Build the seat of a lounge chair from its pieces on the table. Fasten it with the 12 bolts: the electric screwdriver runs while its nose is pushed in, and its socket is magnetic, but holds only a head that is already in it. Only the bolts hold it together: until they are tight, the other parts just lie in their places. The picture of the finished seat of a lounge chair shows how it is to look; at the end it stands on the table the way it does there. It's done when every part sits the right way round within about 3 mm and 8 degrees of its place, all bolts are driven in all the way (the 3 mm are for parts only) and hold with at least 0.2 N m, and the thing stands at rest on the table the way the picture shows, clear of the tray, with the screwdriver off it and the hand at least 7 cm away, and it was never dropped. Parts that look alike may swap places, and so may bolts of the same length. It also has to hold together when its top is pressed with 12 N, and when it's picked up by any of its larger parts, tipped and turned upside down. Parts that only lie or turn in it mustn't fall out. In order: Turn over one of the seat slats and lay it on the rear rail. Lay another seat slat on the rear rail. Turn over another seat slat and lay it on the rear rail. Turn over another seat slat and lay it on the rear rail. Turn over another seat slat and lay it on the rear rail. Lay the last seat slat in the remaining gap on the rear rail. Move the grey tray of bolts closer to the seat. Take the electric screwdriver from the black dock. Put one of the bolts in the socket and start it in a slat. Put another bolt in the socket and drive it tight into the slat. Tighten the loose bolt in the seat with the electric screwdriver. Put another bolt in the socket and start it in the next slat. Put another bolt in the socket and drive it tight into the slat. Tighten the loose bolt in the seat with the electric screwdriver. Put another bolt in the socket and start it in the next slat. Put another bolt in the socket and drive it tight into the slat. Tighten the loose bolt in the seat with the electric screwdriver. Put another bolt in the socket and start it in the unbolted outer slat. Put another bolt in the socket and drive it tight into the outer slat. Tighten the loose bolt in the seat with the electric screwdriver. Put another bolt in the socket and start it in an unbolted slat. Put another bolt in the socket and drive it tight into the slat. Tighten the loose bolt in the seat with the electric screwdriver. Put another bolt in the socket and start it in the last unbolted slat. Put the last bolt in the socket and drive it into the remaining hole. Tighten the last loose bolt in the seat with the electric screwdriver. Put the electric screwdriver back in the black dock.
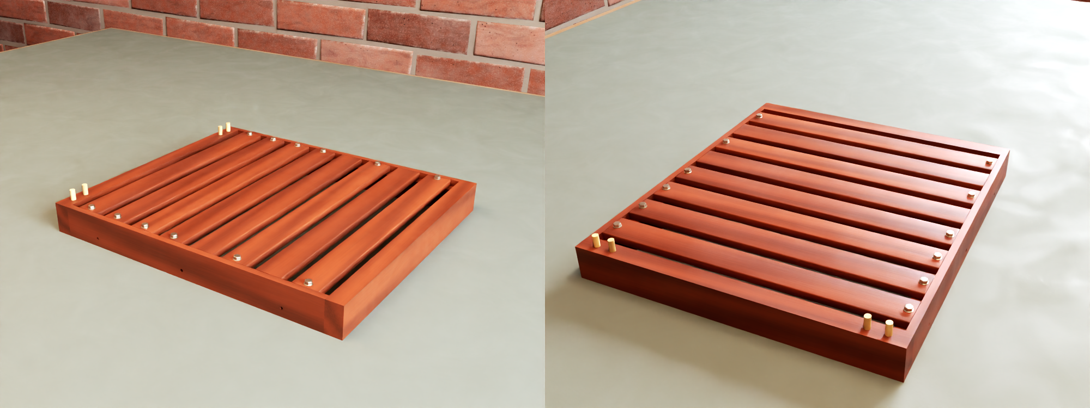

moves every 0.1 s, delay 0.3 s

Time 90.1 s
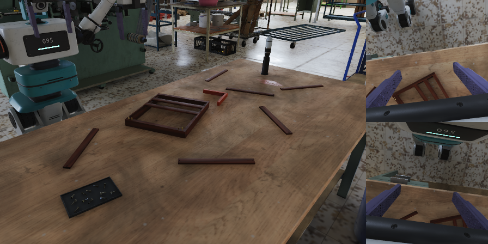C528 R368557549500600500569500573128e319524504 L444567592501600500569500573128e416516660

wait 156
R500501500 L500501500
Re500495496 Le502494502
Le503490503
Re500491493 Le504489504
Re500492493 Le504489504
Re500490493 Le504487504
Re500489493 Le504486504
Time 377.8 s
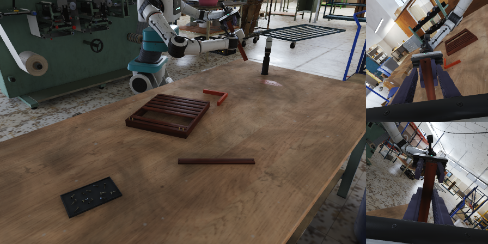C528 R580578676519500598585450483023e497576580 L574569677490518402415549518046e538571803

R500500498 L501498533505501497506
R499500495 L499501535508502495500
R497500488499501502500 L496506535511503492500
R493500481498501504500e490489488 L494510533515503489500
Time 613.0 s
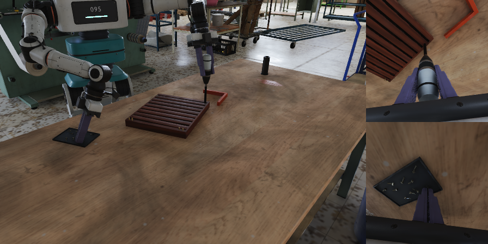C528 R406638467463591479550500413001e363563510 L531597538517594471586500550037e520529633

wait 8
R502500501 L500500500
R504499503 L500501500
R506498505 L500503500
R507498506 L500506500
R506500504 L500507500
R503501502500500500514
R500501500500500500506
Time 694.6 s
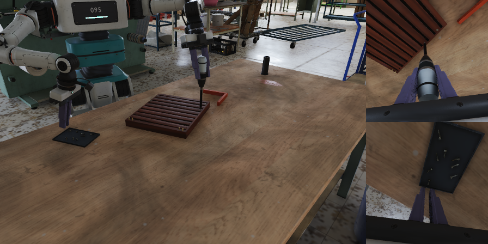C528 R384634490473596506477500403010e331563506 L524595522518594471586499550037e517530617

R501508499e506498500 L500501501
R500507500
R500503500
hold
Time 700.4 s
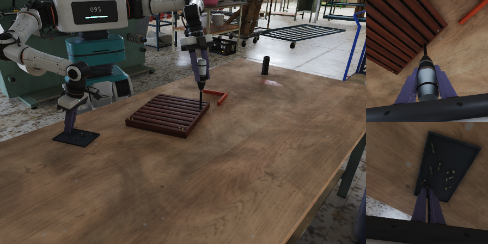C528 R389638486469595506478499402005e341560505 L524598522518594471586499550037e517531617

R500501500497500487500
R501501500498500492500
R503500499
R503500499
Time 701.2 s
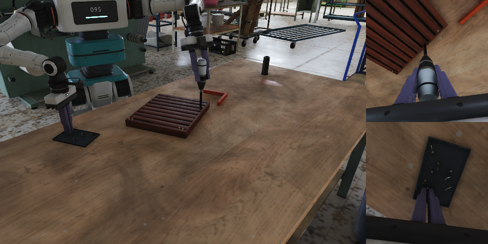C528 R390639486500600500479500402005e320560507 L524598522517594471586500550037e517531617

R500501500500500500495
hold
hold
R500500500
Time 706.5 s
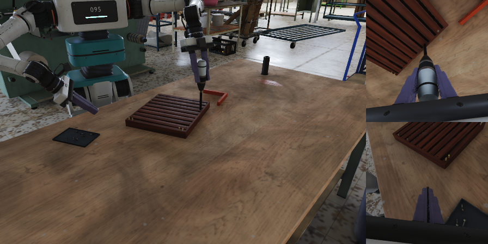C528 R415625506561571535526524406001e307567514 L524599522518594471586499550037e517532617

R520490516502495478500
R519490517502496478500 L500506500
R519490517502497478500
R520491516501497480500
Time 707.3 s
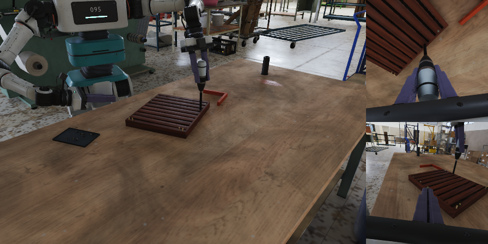C528 R432617521585519549549504413001e311587525 L524599522518594471586499550037e517532617

R509500505
R506501503
hold
hold
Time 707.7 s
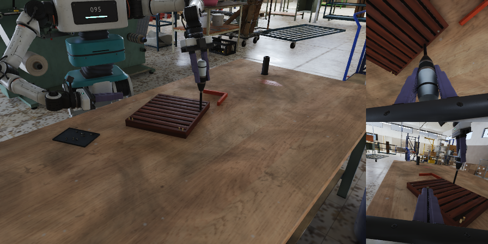C528 R438616525586510549550500413001e316593528 L524599522518594471586499551037e517532616

hold
hold
hold
hold
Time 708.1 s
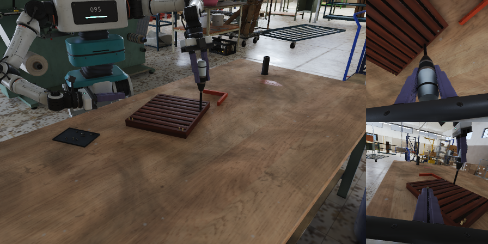C528 R440616526586510549549500413001e317594529 L524599522518594471586499550037e517532617

hold
R500500499
hold
hold
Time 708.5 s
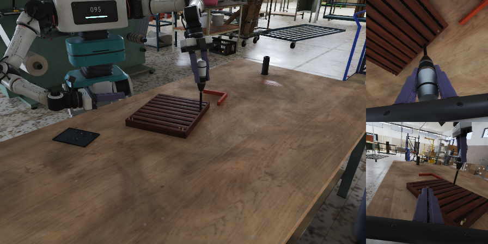C528 R439616526586510549550500413001e317594529 L524599522518594471586499550037e517532617

hold
hold
hold
hold
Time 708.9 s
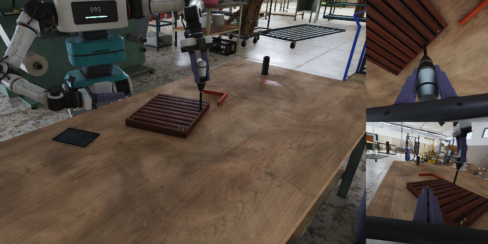C528 R439616526586510549550500413001e317594528 L524599522518594471586499550037e517532617

hold
hold
hold
hold
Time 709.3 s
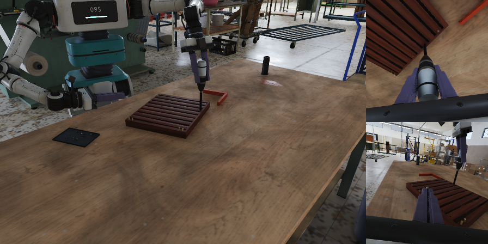C528 R439616526586510549550500413001e317594528 L524599522518594471586499550037e517532617

hold
hold
hold
L500504500
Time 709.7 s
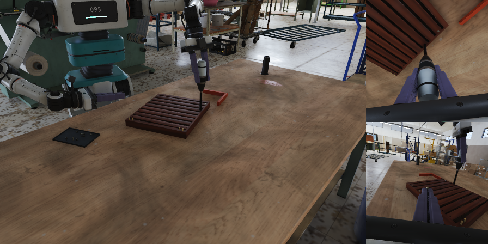C528 R439616526586510549550500413001e317594528 L524599522518594471586499550037e517532617

L499502501
L498501501499500499500
L494500502498500496500
L490500504497500493500
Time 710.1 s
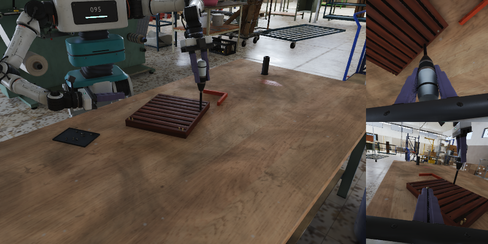C528 R439616526586510549550500413001e317594528 L524599522518594471586499550037e517532617

L487501505496501490500e501494507
Re500497498 L484501507495501487500
L483502507495500486500
L483504507495500486500
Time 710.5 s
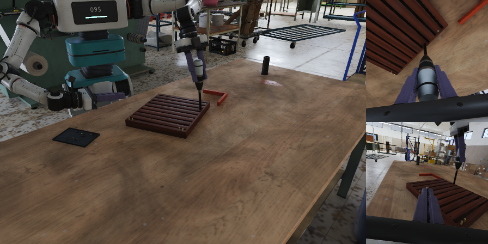C528 R439616526586510549550500413001e317594528 L521598524526591467586493551037e518531618

L484503506496500488500
L487500505496500490500
L490495504498500494500
L492489503
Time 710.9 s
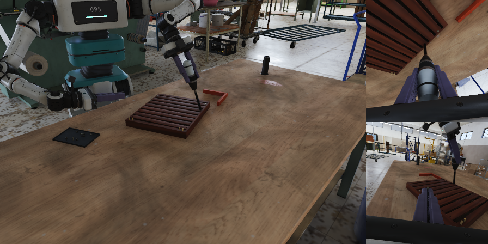C528 R439616525586510549550500413001e317593528 L513599527546580460583479552037e517529619

L490483503500500500500
L485479505501500503500
L479477508502500505500
L472477511503500508500
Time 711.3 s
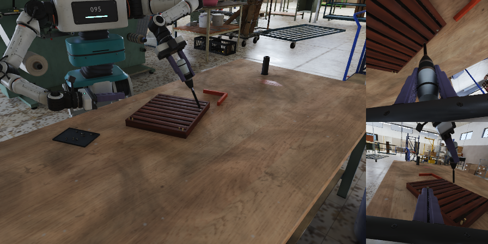C528 R440616525586510549550500413001e317593528 L509597528551575458581474553037e517529616

L465481514504501510500
L460486516504501511500
L456494517505500512500
L455503518505500513500
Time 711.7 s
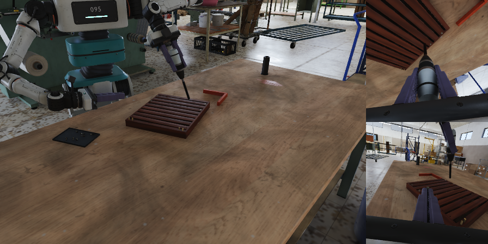C528 R440616525586510549550500413001e317593528 L499587532544581461583480552037e516524617

L459512516505500512500
L464518515505500510500
L471518511504500508500
L479517508502500506500
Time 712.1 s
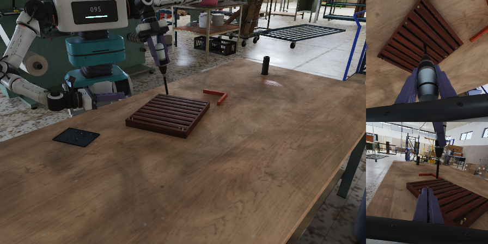C528 R439616525586510549550500413001e317593528 L480586539528590466586492550037e515522615

L488513505501500504500
L495508502
L498503500
hold
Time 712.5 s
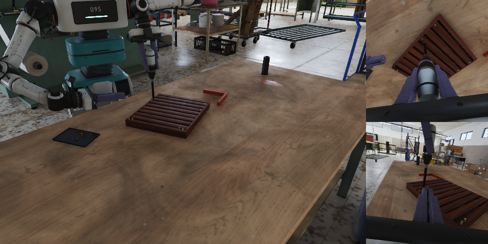C528 R440616525586510549550500413001e317593528 L469594544518594470586499550037e514525612

hold
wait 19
L499499502
L498499503
L497498505
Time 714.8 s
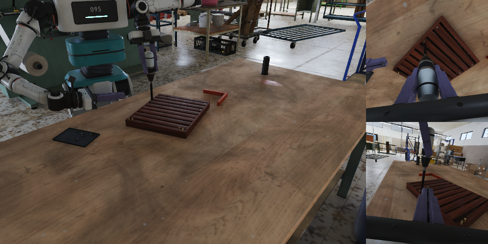C528 R440616525586510549550500413001e317593528 L468596544517594471587500550037e514526611

L496498505
L497499504
L498500502
L499501501
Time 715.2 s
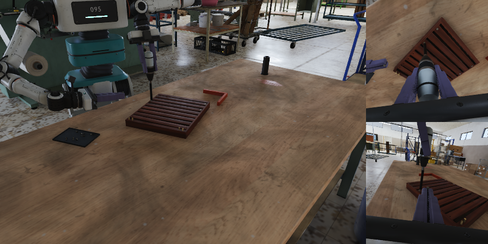C528 R440616525586510549550500413001e317593528 L468596545517594471587500550037e515526612

L500501500
L500501500
L500501500
L500501500
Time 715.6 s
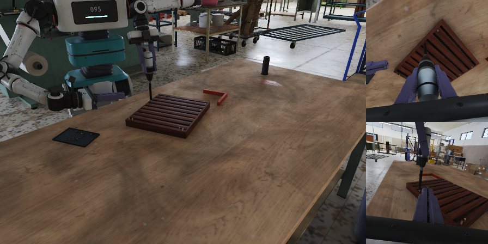C528 R440616525586510549550500413001e317593528 L467596546517594471587500550037e514526612

L500502500
L499502500
L499502501
L500502500
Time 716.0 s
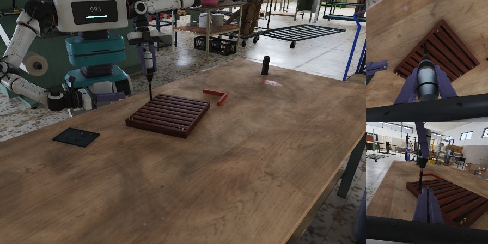C528 R440616525586510549550500413001e317593528 L467597546517594470587500550037e515527611

L500504500
hold
hold
hold
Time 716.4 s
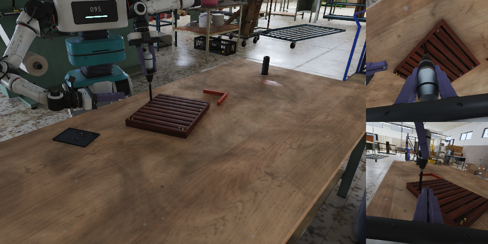C528 R439616526586510549550500413001e317593528 L467598546518594471587499550037e514527611

L500501500
L500499500
L500498500
hold
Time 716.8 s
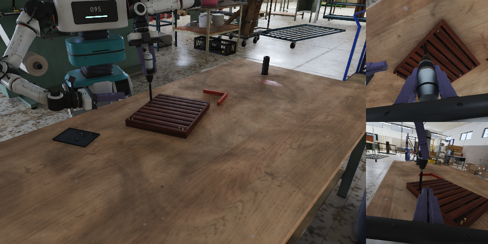C528 R439616526586510549550500413001e317593528 L467598546518594471587499550037e514527611

hold
hold
hold
hold
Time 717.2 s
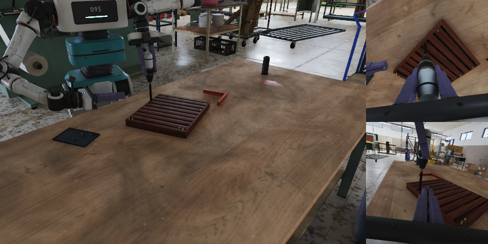C528 R440616526586510549550500413001e317593528 L467598546518594471587499550037e515527611

hold
hold
hold
hold
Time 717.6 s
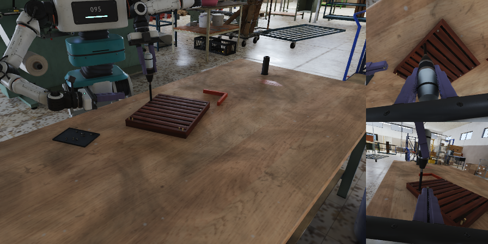C528 R440616525586510549550500413001e317593528 L467598546518594471587499550037e515527611

hold
hold
hold
L500500500
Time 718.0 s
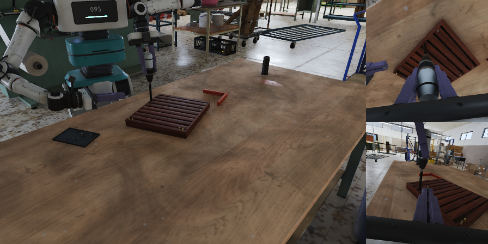C528 R440616525586510549550500413001e317593528 L467598546518594471587499550037e514527611

L500502500
L500504500e500499500
L500506500
L500506500
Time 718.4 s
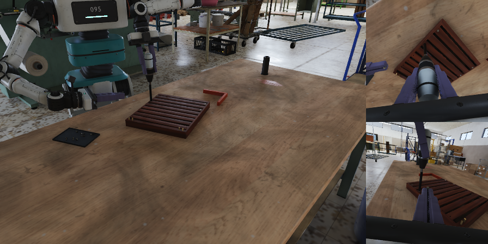C528 R439616525586510549550500413001e317593528 L467598546518594471587499550037e515527611

hold
hold
hold
hold
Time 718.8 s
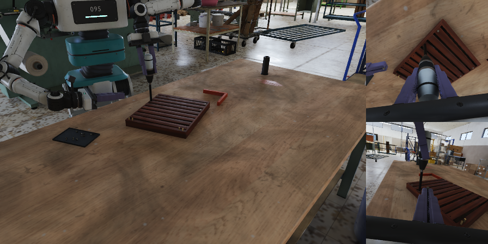C528 R439616526586510549550500413001e317593528 L467599546518594471587499550037e514527611

L500505500
hold
hold
hold
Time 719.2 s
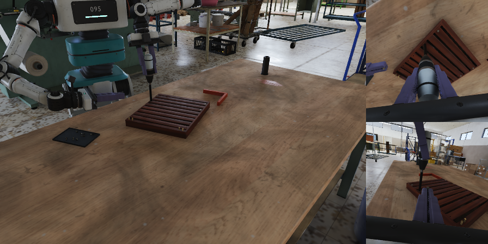C528 R439616526586510549550500413001e317593528 L467599546518594471587499550037e514527611

hold
hold
hold
hold
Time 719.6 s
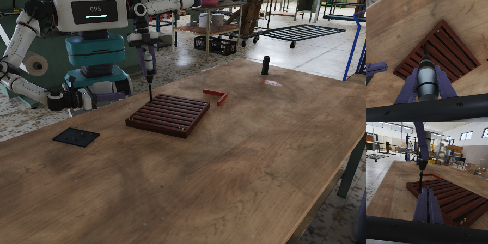C528 R439616526586510549550500413001e317593528 L467599546518594471587499550037e514527611

hold
L500505500
hold
hold
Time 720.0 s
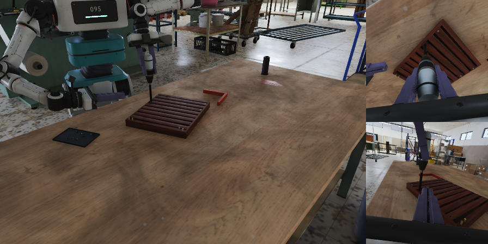C528 R439616526586510549550500413001e317593528 L467599546518594471587499550037e514527611

hold
hold
hold
hold
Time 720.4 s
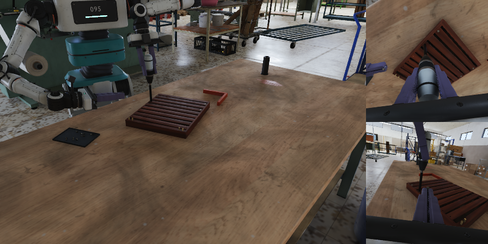C528 R439616526586510549550500413001e317593528 L467599546518594471586499550037e514527611

hold
hold
hold
hold
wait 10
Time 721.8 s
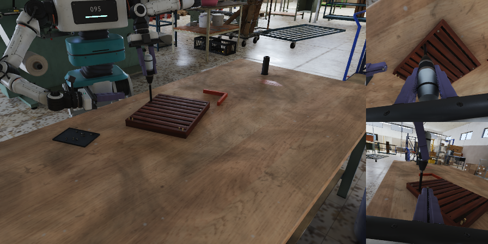C528 R439616526586510549550500413001e317593528 L467599546518594471587499550037e514527611

hold
hold
hold
hold
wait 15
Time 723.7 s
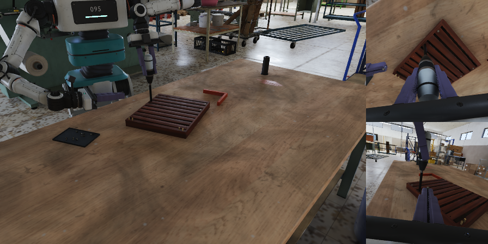C528 R439616526586510549550500413001e317593528 L467599546518594471587499550037e514527611

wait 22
L500503500
hold
L500501500500500500500
L498500499501500499500
L495500496503500497500
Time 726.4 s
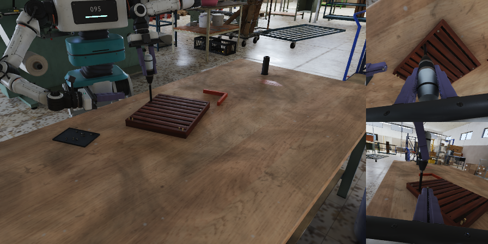C528 R439616526586510549550500413001e317593528 L467599546518594471587499550037e514527611

R500500500 L492500493506500494500
L489501490508500491500
L486503489510500489500
L484504488510500488500
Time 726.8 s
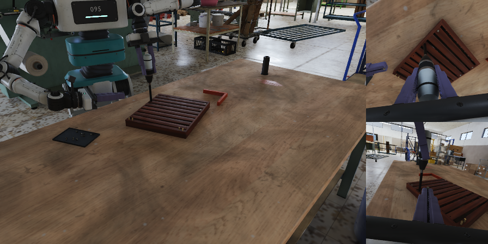C528 R440616526586510549550500413001e317593528 L466598545520594473586496550037e513526607

L485504488510501488500
L487503490509501490500
L490500492507500493500
L492494494503500496500
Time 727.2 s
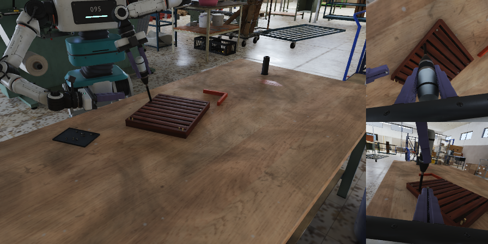C528 R440616526586510549550500413001e317593528 L460599540536592487584474548037e499523588

L494488495500500499500
L493480493497500503500
L490474491495500506500
L486468488492500509500
